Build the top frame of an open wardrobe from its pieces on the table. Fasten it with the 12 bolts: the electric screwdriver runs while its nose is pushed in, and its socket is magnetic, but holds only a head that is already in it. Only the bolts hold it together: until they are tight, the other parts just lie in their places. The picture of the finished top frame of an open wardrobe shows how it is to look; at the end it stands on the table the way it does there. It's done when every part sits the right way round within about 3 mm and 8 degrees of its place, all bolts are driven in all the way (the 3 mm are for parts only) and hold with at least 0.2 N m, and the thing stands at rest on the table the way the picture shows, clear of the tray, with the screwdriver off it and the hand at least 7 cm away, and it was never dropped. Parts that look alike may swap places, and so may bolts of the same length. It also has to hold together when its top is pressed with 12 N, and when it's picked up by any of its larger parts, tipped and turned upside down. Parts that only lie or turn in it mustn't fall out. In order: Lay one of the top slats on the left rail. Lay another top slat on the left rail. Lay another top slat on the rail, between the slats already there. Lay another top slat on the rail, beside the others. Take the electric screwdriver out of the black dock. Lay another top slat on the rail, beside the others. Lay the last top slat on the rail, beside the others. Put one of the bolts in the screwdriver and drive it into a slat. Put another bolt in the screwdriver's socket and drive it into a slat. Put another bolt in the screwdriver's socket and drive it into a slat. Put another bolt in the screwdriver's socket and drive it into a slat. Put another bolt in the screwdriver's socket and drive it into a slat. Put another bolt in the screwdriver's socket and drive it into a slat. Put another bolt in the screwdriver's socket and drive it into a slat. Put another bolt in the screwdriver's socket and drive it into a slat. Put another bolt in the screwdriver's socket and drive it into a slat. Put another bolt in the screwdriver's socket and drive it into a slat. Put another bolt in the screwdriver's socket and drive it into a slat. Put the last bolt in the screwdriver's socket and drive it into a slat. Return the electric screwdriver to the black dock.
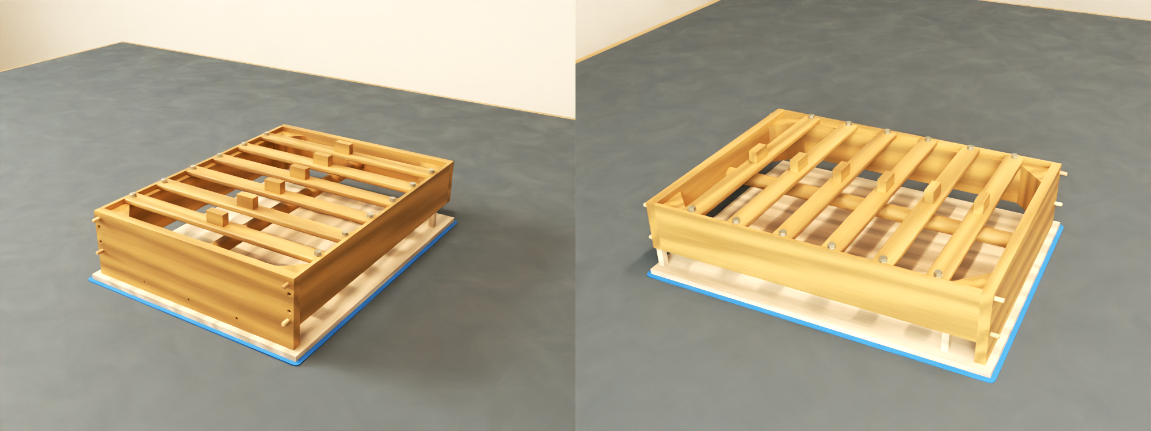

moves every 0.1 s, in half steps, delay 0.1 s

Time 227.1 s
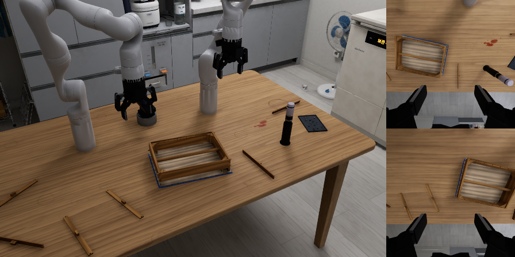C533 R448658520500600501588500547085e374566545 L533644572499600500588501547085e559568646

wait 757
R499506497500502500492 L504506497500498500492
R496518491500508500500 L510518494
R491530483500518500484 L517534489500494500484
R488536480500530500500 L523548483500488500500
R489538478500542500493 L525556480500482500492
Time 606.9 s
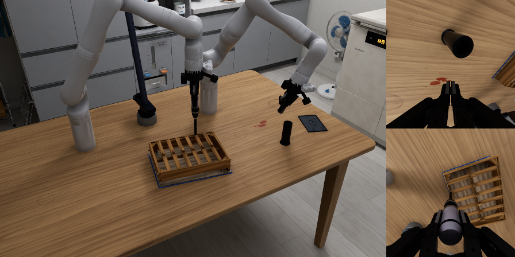C533 R499677577502600501497501400031e423572580 L596701600465593507432480429002e559583608

L458492472530460499500
R498512499 L460492473528464499500
L460490473528464499500
R496512500 L456488471527466497500
R496512500 L455490470525468496500
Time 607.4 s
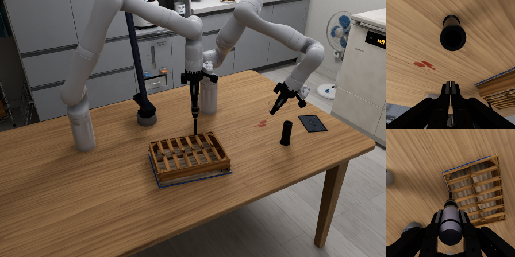C533 R499677577502600501497501400031e423572580 L584698592462590519463503407002e548587596

L453492469523472497500e462516465
L453492469520476497500
R497512501 L452492471517480498500
L454496472515482497500
R497512501 L453500474513486498500
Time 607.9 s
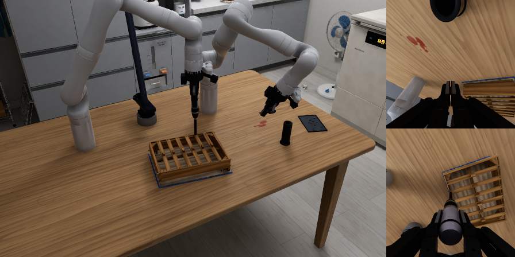C533 R499677577502600501497501400031e423572580 L572696584459587526485522404002e538590589

L455504477510490499500
L459510484505492498500
R497512501 L468514491503494499500
L479512497
L488510500
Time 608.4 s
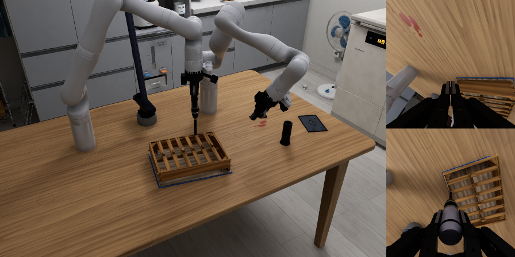C533 R499677577502600501497501400031e423572580 L562698580459586529494529404002e532591586

R497512501 L495508502
L497506501
hold
L500500500
hold
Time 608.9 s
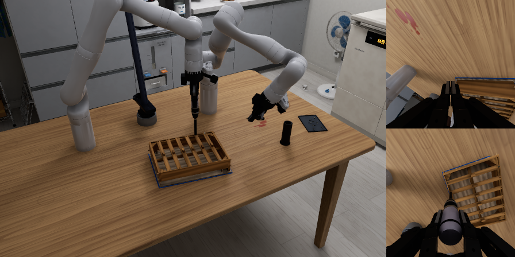C533 R499677577502600501497501400031e423572580 L560699580459586529493529404002e532591586

hold
hold
hold
hold
hold
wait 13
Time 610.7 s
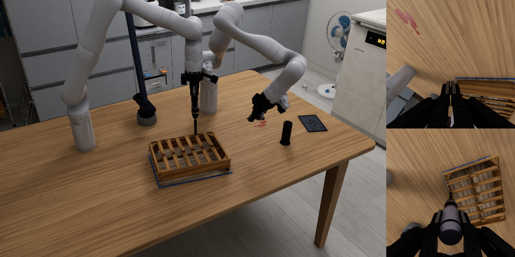C533 R499677577502600501497501400031e423572580 L560699580459586529493529404002e532591586

hold
hold
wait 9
R497506501
R497492501
R502472501
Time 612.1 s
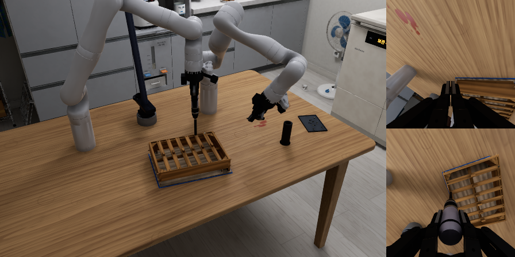C533 R499677577502600501497501400031e423572580 L560699580459586529493529404002e532591586

R514452499501500498500
R530432496503500495500
R539440492507500488500
R541454488509500480500
R537462484511500472500
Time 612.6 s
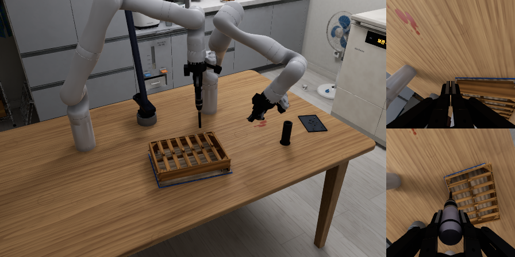C533 R505665576507600504497504400031e421571578 L560699580459586529493529404002e532591586

R532466483514500467500
R530476480515500465500
R531480481514500462500
R535484483514500462500
R539484483512500466500
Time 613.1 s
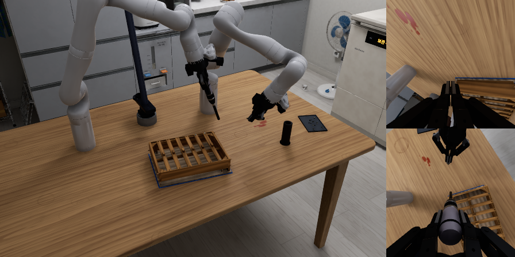C533 R514658571537592515501516401031e409566572 L560699580459586529493529404002e532591586

R547486485510500474500
R551488490509500480500
R550494496
R541496500501500494500
R525504505
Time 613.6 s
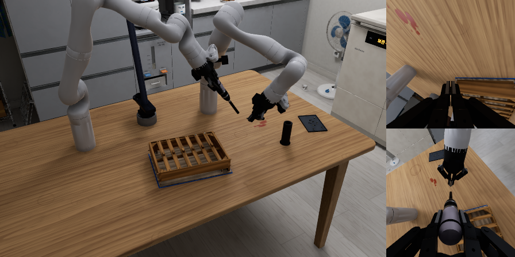C533 R526656569553582522504523403031e412568567 L560699580459586529493529404002e532591586

R512508502
R503504502501500498500
hold
hold
hold
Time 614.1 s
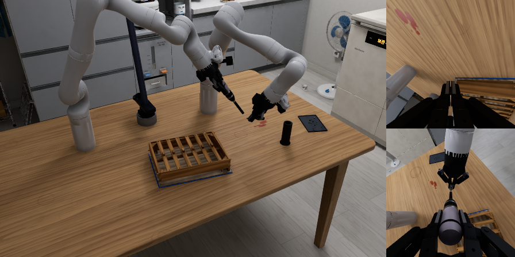C533 R529657569554582522504523403031e413568567 L560699580459586529493529404002e532591586

R500500500
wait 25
R503504502
R510514503
R515524506
R517526507
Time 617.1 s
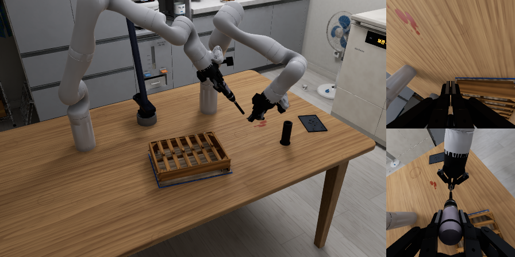C533 R530659570553582522504523403031e415569566 L560699580459586529493529404002e532591586

R514522508
R510516506
R506506501
R504504500
R503506502
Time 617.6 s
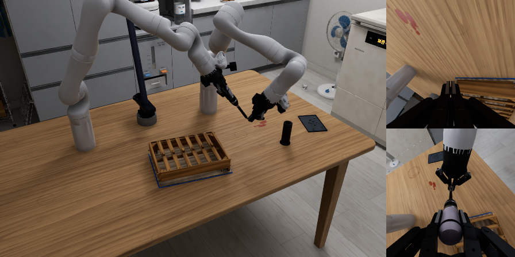C533 R533664571553582522504523403031e418571566 L560699580459586529493529404002e532591586

R503506502
R503504502504506500500
R502502501508512502500 L500498500
R500502500511520504500e504500514
R499500502517526507500
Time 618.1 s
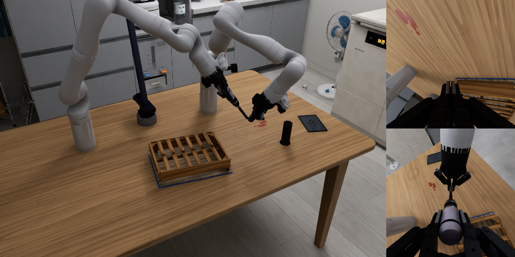C533 R534665571554581522498527404031e419571567 L561699580459586529494529404002e532591586

R500500500518530508500
R500502500520532509500
R500500500520532509500
R502500501520532509500
R500500500521532507500
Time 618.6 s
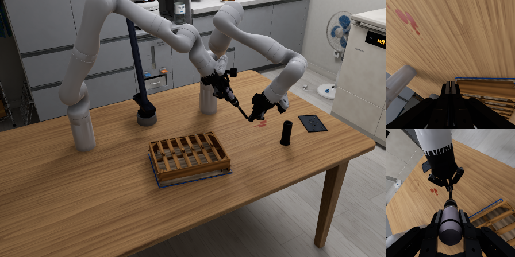C533 R534665571554581522470543415031e419571570 L560699580459586529493529404002e532591586

R500500500520532509500
R500500500520532509500
R499500502520532509500
R499500502520532509500
R502500501520532509500
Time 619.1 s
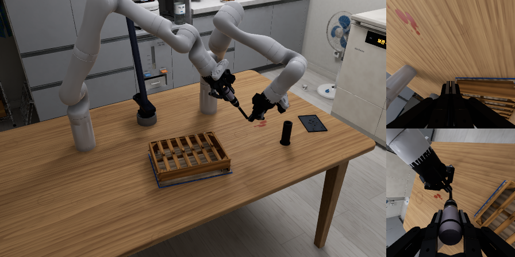C533 R534665571554581521444554438031e420571572 L560699580459586529493529404002e532591586

R502500501520532509500
R500500500520532509500
R499500502520532509500
R502500501520530509500
R502500501513522505500
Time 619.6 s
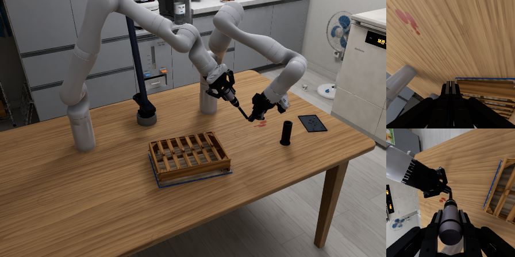C533 R534665572554582520425558468031e421571575 L560699580459586529493529404002e532591586

hold
R500500500502502501500
hold
hold
hold
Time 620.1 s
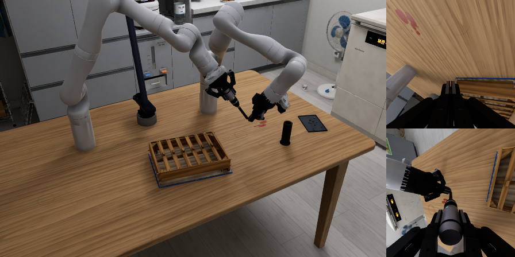C533 R534665572554582520422557476031e421571575 L560699580459586529494529404002e532591586

hold
hold
hold
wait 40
L500500500500500500514
L500500500500500500508
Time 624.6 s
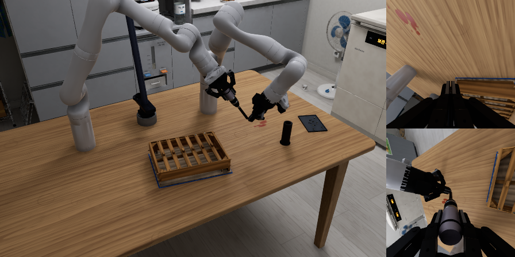C533 R534665572554582520422557476031e421571575 L560699580459586529493529404002e532591586

hold
hold
hold
R500498500
R498496499 L503498499
R491486495 L507488499
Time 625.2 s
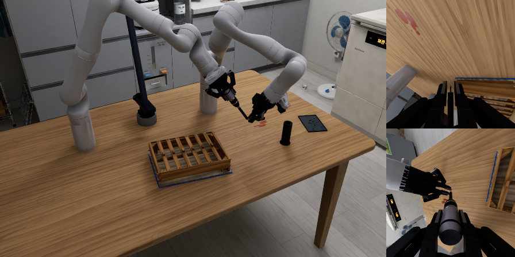C533 R534666572554582520422557476031e421571575 L560699580459586529493529404014e532591586

R480478487 L517480507
R472480473498498499500 L532480529497502501500e514490512
R467488461495494502500 L543490554493506501500
R467492456492490502500 L549500576488510500500
R470492456488486505500 L551508590485516498500
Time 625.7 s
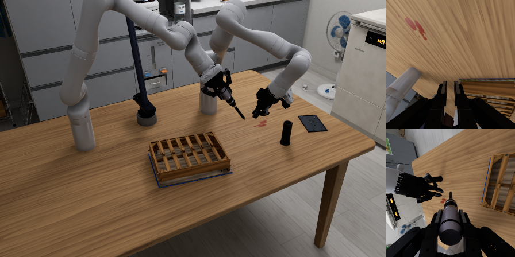C533 R528662566553583520422556472031e416569573 L568696588459587527490525404014e537587591

R476496457484480507500 L552516595480522496500e544450577
R481496460482476508500 L553520589475530495500e556442602
R486496463479470509500 L563520581472534493500e561448609
R489494466478466511500 L570520568471538491500e556460605
R492496468477464512500 L577520554470538488500e554472596
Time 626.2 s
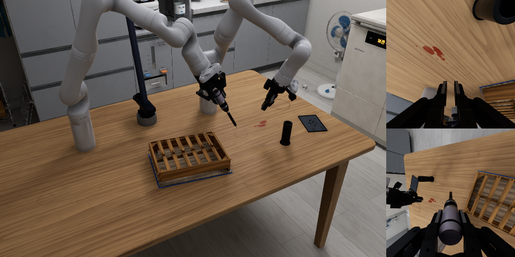C533 R522660555543589516428545447031e419570570 L583701611468593516467505406014e551575615

R494496469477462512500 L579520539470540488495e553484589
R498496471478460515500 L587522528470542488500e557492587
R498498471477456517500 L597522515469544485500e562500587
R499502470479452518500 L605524505471546482500e566510587
R498502467481452517500 L606524495470546479500e567516590
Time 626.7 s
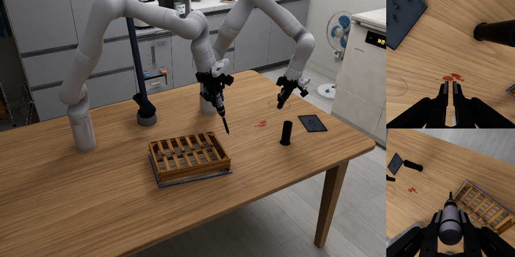C533 R521660547525596510450521416031e429577567 L606707619482598500433488427008e568574638

R496504466483454518500 L608524487470546479500e569526591
R492506466486458517500 L608522482473546478500e570534592
R488510464491464516500 L607524480476544477500e569544582
R486512460493470512500 L606528479480538478500
R483518461494474510500 L600536480485530482500
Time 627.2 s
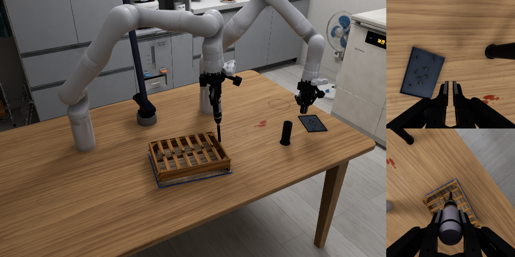C533 R518662537507600503484504401031e440586561 L635713615497598482407491465008e586584658

R481522464495480509500 L592544483488524484500
R480526466498488508500 L573548488491518488500
R482530471500494504500 L547546490493514492500
R489530483 L526540494497508494500
R493526492 L513532498
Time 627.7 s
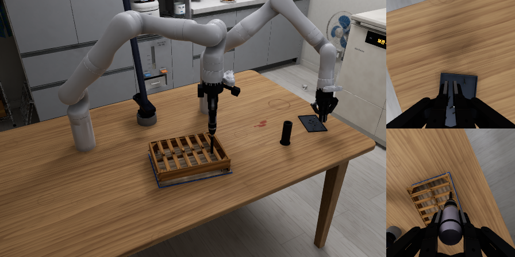C533 R514669529501600501497501400031e441588558 L654724611504596473401499484008e599597663

R498516499 L504522500
R500510500 L500516500
R499506502 L498510499
hold
hold
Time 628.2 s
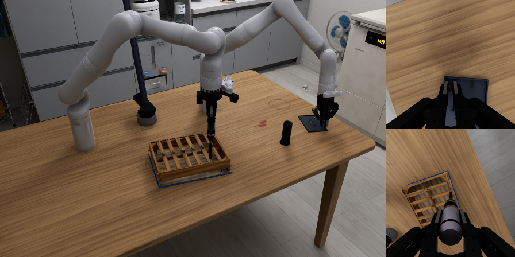C533 R513673528501600501497501400031e441588558 L655728611504596473401500484008e600599662

hold
L500500500
hold
hold
hold
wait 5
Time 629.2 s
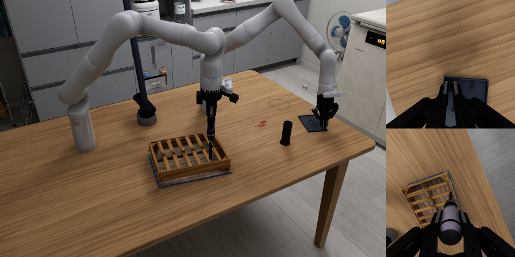C533 R513673528501600501497501400031e441588558 L655728611504596473401500484008e600599662

hold
hold
hold
hold
hold
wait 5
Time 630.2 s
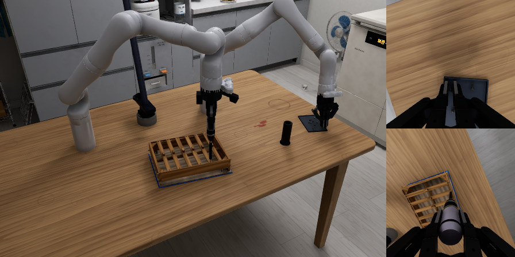C533 R513673528501600501497501400031e441588558 L655728611504596473401500484008e600599662

hold
hold
hold
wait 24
L500502500
R501500498 L500508500
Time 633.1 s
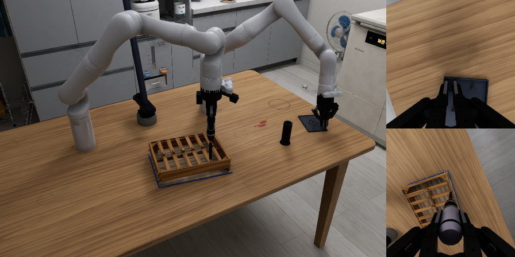C533 R513673528501600501497501400031e441588558 L655728611504596473401500484008e600599662

R499502497 L499514502
R499504497 L497512501
L498506499
R500502500 L500504500
L500504500
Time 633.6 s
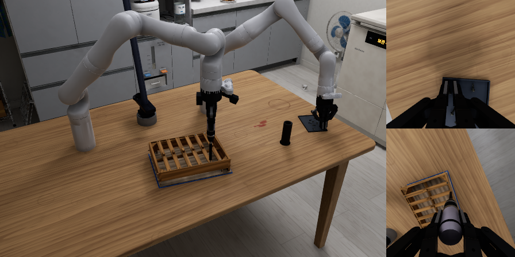C533 R513673528501600501497501400031e441588557 L655730611504596473401500484008e601600662

R500502500
hold
hold
hold
hold
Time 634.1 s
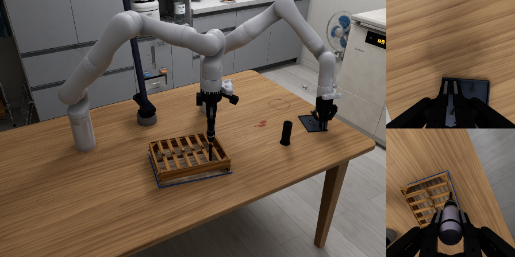C533 R513674528501600501497501400031e441588557 L655731611504596473401500484008e601600662

hold
hold
hold
hold
hold
L500502500
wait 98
L500502500500500500495
R500500500
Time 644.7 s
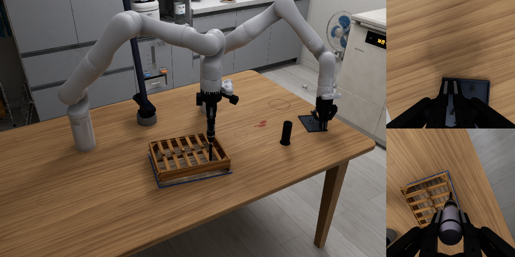C533 R513674528501600501497501400031e441588557 L655731611505596473401500484007e601600662

R499502502e501498510
R499504502
R500504500498498499500
R499502497 L498502499
R500502500
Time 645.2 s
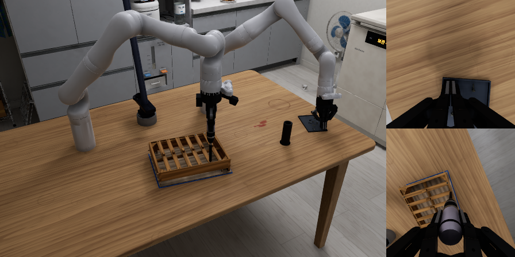C533 R513675528501600501497501400031e441588559 L655731611505596473401500484002e601600662

hold
hold
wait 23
R499502502
hold
R498502503
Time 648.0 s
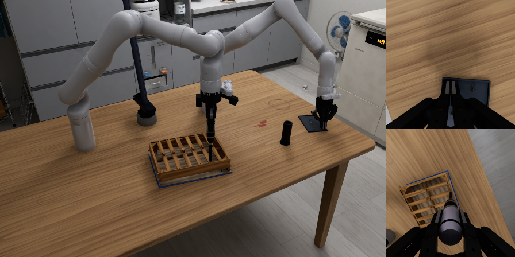C533 R513675528501600501497501400031e441588559 L655731611505596473401500484002e601600662

R499502502
R500502500
hold
hold
hold
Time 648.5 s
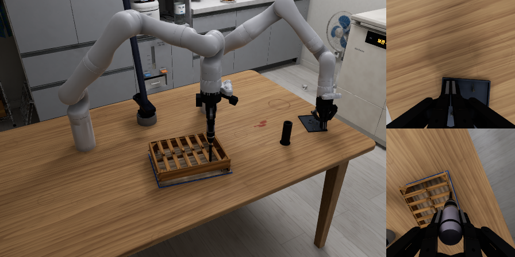C533 R513675528501600501497501400031e441588559 L655731611505596473401500484002e601600662

hold
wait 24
L500498500
R498506499 L500484500
R498512499 L498466499
R498516499 L493444496500498500500
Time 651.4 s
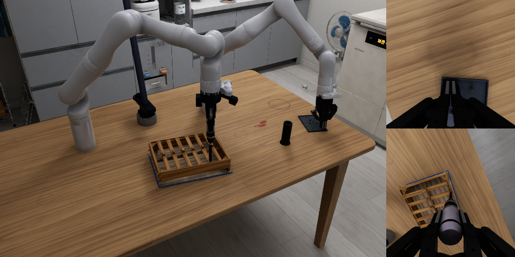C533 R513676528502600501497501400031e440587559 L654727611505596473401500484002e599598662

R498516499 L481436494501496503500
L467438489502494505500
L456446485502490508500
L445458483503486511500
L442464481504480514500
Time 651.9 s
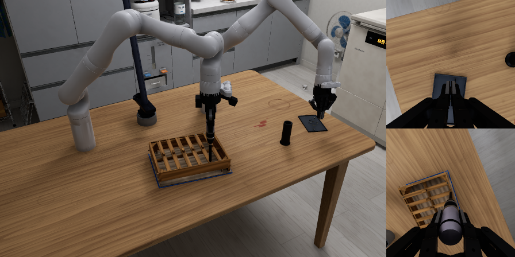C533 R513676528502600501497501400031e440587559 L645713608502597474403495476002e589587660

L436472478505478516500
R498514499 L436476476506474517500
L434480475510470519500
L431482475511466522500
L430486477512462523500
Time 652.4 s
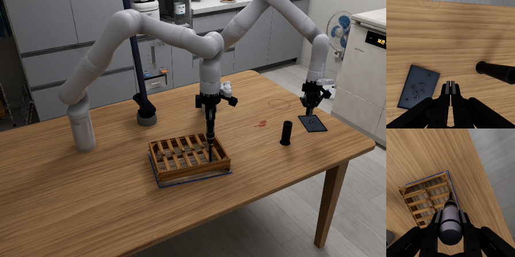C533 R513676528502600501498501400031e440587559 L628706602491598480415482451002e581581651

L432486478514460524500
L433486476519456524500e471492436
L433486476520454525500e465494423
L431486475520456525500e464498421
L433484476521456523500e465502423
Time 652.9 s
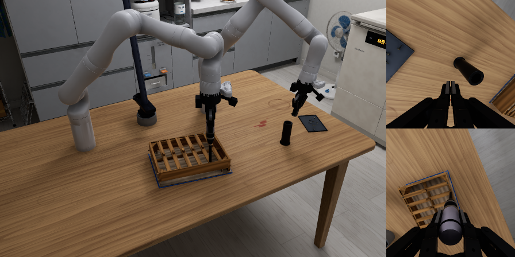C533 R513676528502600501498501400031e440587559 L609703596476597489446477419002e572578634

R498514499 L431486475524456523500e464506425
L431486475527456522500e466508429
L430488477528458520500
L432486478526462519500
L432486478523466517500
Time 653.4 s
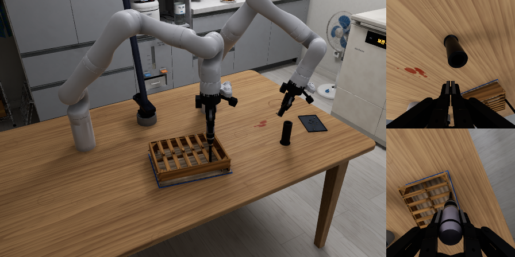C533 R513677528502600501498501400031e440587559 L593699590463593497483490402002e565579621

L432488478522470514500
L430488477519474511500
L430488477517478510500
L431492480516482509500
R498514499 L432498478512486507500
